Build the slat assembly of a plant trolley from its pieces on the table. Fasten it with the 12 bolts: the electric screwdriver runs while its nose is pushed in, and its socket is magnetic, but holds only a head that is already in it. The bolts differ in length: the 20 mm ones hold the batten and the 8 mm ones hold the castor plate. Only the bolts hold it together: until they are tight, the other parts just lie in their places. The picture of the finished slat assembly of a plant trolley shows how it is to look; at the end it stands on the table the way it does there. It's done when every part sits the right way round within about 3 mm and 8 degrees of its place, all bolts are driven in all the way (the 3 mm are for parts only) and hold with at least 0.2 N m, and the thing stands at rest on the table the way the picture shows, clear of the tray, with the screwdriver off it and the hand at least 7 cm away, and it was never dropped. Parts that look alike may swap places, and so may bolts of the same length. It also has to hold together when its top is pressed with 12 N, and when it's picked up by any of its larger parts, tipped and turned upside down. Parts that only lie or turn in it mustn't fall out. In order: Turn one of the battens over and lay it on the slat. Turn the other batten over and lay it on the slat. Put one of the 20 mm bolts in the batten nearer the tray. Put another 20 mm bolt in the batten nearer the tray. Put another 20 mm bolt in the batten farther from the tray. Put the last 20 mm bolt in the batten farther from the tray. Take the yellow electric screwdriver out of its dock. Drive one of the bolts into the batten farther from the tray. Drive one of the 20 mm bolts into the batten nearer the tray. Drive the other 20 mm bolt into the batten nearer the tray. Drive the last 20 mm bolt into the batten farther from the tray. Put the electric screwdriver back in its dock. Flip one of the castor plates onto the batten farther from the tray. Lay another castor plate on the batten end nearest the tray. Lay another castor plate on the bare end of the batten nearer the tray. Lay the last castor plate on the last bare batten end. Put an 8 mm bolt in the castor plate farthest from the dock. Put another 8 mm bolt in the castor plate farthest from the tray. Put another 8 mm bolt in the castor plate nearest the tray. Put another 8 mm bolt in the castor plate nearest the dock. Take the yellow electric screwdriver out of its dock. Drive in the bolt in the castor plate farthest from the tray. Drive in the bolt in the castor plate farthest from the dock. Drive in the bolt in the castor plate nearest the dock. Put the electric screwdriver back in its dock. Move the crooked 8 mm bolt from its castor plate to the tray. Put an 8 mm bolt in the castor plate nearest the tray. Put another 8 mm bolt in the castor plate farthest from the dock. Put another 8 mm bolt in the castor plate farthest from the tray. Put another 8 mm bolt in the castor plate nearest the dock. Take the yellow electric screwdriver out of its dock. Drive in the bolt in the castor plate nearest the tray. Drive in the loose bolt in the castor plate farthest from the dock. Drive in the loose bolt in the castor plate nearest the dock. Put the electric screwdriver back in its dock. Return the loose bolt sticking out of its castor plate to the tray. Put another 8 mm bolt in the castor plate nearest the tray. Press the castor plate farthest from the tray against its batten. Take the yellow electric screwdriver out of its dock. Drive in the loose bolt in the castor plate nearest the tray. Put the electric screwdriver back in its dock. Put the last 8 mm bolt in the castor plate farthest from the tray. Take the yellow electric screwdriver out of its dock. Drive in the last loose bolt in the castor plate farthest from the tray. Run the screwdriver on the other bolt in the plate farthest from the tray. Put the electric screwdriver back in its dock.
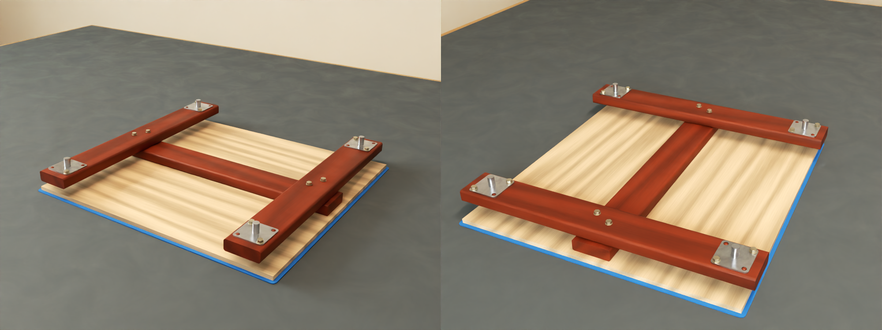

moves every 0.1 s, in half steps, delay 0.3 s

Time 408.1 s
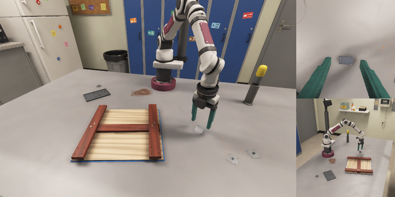C531 R553598359506600506568500427056

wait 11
R500502500498500502503
R498504500495500508500
R496504500489500515497
R496504500485500519497
R496506502480500525500
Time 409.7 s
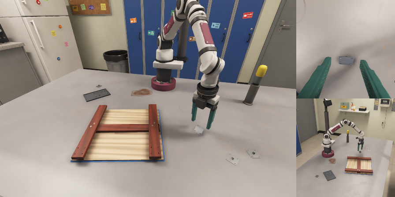C531 R553599359504600504568501427059

R498506504476500530497
R502502504474498530497
R504502504472498528500
R504504506472498528497
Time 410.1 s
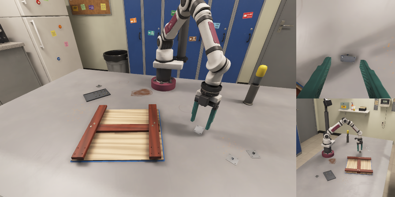C531 R552600360486599490568502426055

R503504508472498530500
R500504506472500532500
R502504502470500532500
R504504498468498530500
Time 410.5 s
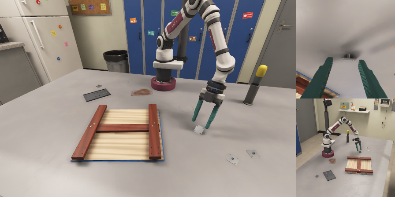C531 R553601361466589471569502427050

R508506493470496526500
R507508491475498518503
R504510494483498511500
R502514496490498507497
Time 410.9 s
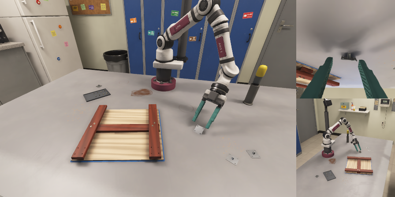C531 R553602361449571452569502428050

R498516496
R498512496
R496508498500500500500
R498506500500500500497
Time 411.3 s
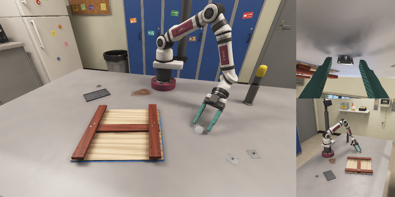C531 R554604360445564446570500428050

hold
R500500500500500500497
hold
R500500500500500500497
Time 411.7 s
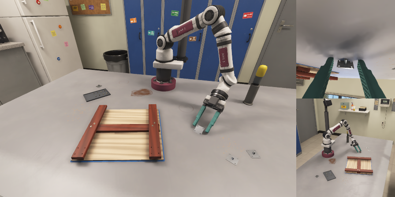C531 R553606359445564446570500428047

hold
R500500500500500500497
hold
R500500500500500500497
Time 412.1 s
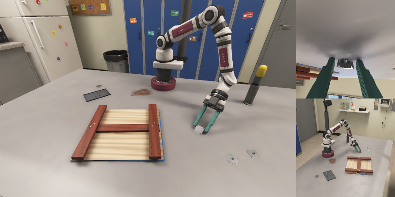C531 R553606359445564446570500428041

hold
R500500500500500500497
hold
R500500500500500500497
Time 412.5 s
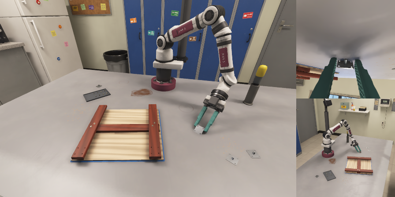C531 R553606359445564446570500428033

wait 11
R500494500
R500488500
R500482500504496506500
R500476500509492511500
R498468500513486519500
R496464500518480527500
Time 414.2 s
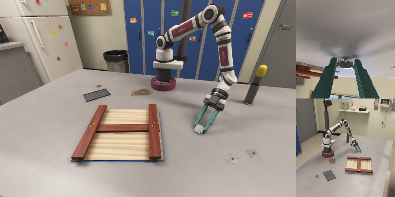C531 R553604359445564446571502429033

R496468500526474534500
R498472500533468540500
R498474500535464546500
R496478500535462548500
